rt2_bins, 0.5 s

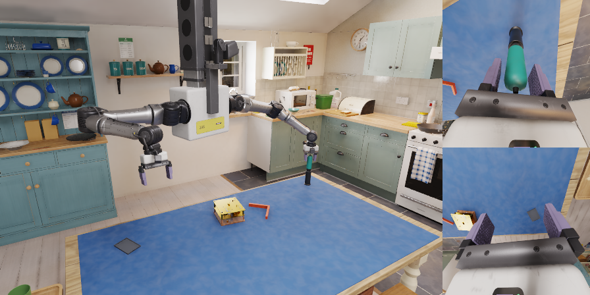R 330 -499 453, 17 -3 -98, -17 -99 0, 94. L 300 755 199, 0 0 -100, 71 71 0, 52. Base. Camera 1248 -1010 912, -69 65 -31, 69 73 -1

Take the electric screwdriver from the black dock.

0 128 128 128 128 128 128 0 128 128 120 128 128 128 113 128 128 128
